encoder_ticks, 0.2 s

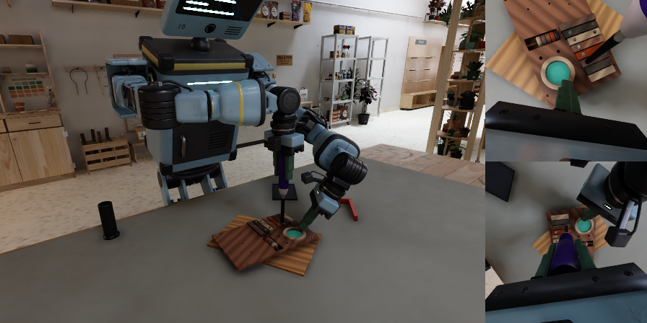R joints 105 5 -89 83 -95 88 -15, 470 49 190, 0 3 -100, 100 5 0, 34. L joints 78 12 -63 50 86 -89 -101, 533 72 44, -34 -41 -84, -76 64 -1, 0. Torso joints 456. Base. Camera 1022 -445 472, -80 51 -31, 55 83 -3
3240,2103,1035,2993,964,3053,1879,34,2940,2189,1337,2615,3029,1040,902,0,456,0,0,2048

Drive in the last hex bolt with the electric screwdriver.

3244,2101,1038,2990,966,3057,1878,20,2937,2186,1332,2606,3023,1043,900,0,456,0,0,2048
